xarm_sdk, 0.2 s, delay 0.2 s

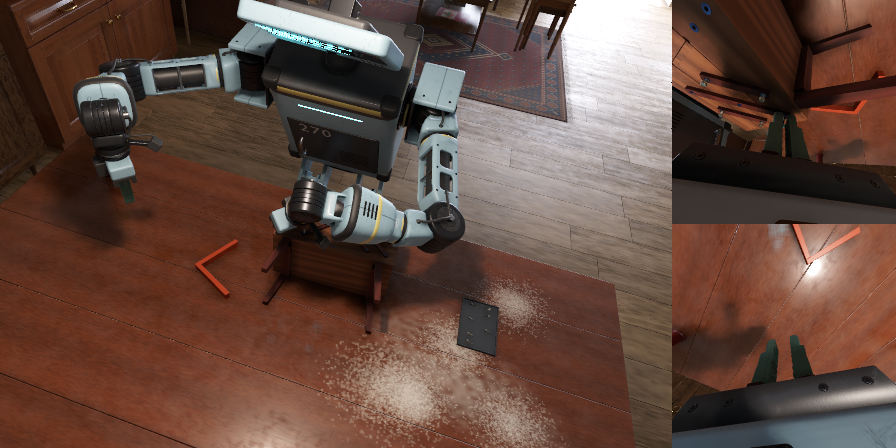R 524 -366 236, 0 -1 -100, 67 74 -1, 18. L 422 -10 173, -38 -33 -86, 73 -68 -6, 6. Base. Camera 1159 258 1019, -67 -14 -73, -30 95 9
right.set_servo_cartesian([524.4, -365.6, 236.5, -179.7, 0.1, 137.7])
right.set_gripper_position(141)
left.set_servo_cartesian([421.5, -10.0, 173.1, -175.8, 30.1, 49.5])
left.set_gripper_position(47)
base.move(0.0, 0.0, 0.0)

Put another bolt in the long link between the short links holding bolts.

right.set_servo_cartesian([524.4, -365.7, 236.3, -179.7, 0.0, 137.7])
left.set_servo_cartesian([422.3, -9.4, 171.6, -175.8, 30.1, 49.4])
left.set_gripper_position(0)
base.move(-0.1, 0.1, 0.0)
